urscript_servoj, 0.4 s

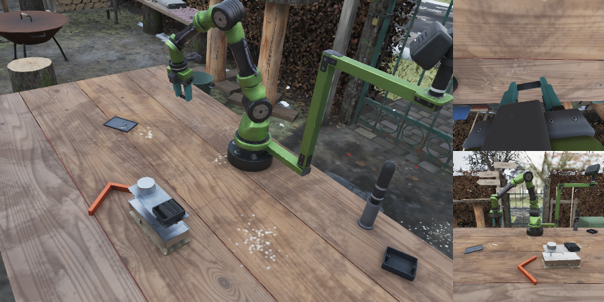R joints 23 19 -54 117 -12 61 -107, 75 -342 127, -20 -5 -98, 22 -98 0, 48. Camera 760 763 756, -53 -63 -56, -79 60 7
servoj([0.4046, 0.3323, -0.9478, 2.0388, -0.2145, 1.0591, -1.8754])
rq_move(125)

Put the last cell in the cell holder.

servoj([0.1143, 0.2450, -0.9736, 2.0254, -0.3004, 1.2073, -1.6249])
rq_move(152)
